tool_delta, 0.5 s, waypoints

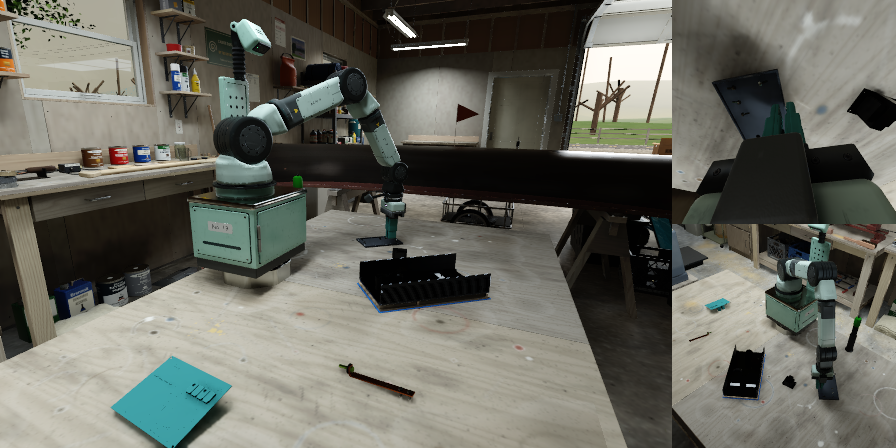R 200 376 1256, 0 100 0, 30 0 -95, 9. Camera 418, 0 26 97, 100 -1 0

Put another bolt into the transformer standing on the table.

R501499527500500500501
